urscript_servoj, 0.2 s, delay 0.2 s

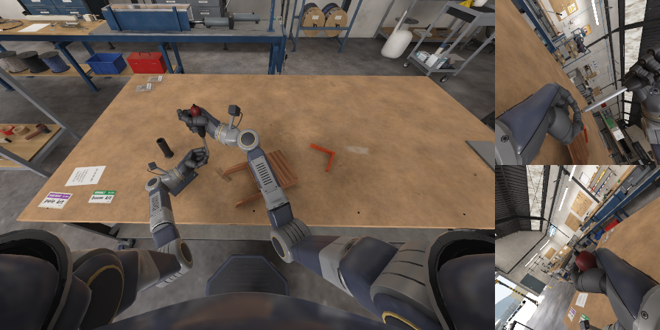R joints -36 33 10 78 66 -43 26, 510 221 356, -23 97 4, 97 23 5, 0, tips 35 65 102, 20 38 68, 5 37 68, -9 32 64, -21 31 61. L joints 7 16 24 60 94 -84 -10, 521 152 168, 0 -98 20, -100 0 0, 0, tips 18 -41 106, 19 -53 108, 7 -45 63, -10 -43 56, -22 -41 51. Torso joints 607. Base. Head 0 55. Camera 106 1 697, 57 0 -82, 0 -100 0
servoj([-0.6227, 0.5762, 0.1704, 1.3626, 1.1558, -0.7534, 0.4526]) # right
rq_move(255) # right
set_thumb([0.035, 0.065, 0.102]) # right
set_index([0.020, 0.038, 0.068]) # right
set_middle([0.005, 0.037, 0.068]) # right
set_ring([-0.009, 0.032, 0.064]) # right
set_little([-0.021, 0.031, 0.061]) # right
servoj([0.1161, 0.2846, 0.4268, 1.0450, 1.6485, -1.4584, -0.1664]) # left
rq_move(255) # left
set_thumb([0.018, -0.041, 0.106]) # left
set_index([0.019, -0.053, 0.108]) # left
set_middle([0.007, -0.045, 0.063]) # left
set_ring([-0.010, -0.043, 0.056]) # left
set_little([-0.022, -0.041, 0.051]) # left
set_torso([0.607])
set_base([0.000, 0.000, 0.0000])
set_head([-0.0014, 0.9582])

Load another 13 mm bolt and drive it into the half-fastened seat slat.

servoj([-0.6234, 0.5675, 0.1706, 1.3556, 1.1699, -0.7483, 0.4268]) # right
set_thumb([0.034, 0.070, 0.099]) # right
set_index([0.021, 0.046, 0.055]) # right
set_middle([0.005, 0.043, 0.057]) # right
set_ring([-0.009, 0.041, 0.054]) # right
set_little([-0.021, 0.040, 0.048]) # right
set_thumb([0.021, -0.057, 0.095]) # left
set_index([0.023, -0.038, 0.097]) # left
set_ring([-0.010, -0.044, 0.056]) # left
set_little([-0.021, -0.041, 0.051]) # left
set_base([0.000, 0.000, 0.0001])
